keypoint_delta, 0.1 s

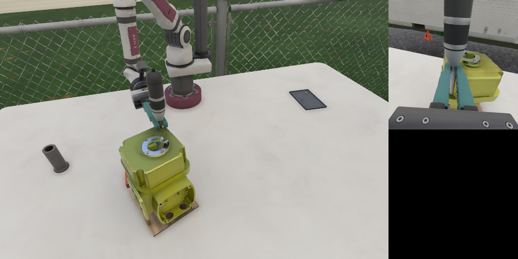R -101 355 437, 43 15 -89, -90 -1 -43, 10. Camera 561, -2 65 76, 100 4 0

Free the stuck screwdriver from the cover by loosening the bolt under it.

R486500492517498513538498517
